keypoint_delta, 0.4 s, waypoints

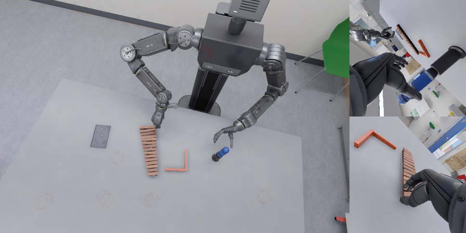R -39 1056 407, 0 100 1, -38 1 -93, 22, tips 12 22 105, 19 57 106, 5 56 105, -8 34 55, -17 32 50. L 321 984 269, -31 19 -93, 93 -15 -34, 81, tips 13 7 104, 18 -85 105, 3 -86 105, -10 -87 102, -23 -86 87. Base. Camera 1137, 5 92 40, 100 -5 0

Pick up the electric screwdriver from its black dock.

R500500500500500500500500500t500501500m500500500l500500500 L499524499519469500519492483t500500500i500499500m500500500r500500500l500500500 B500500500
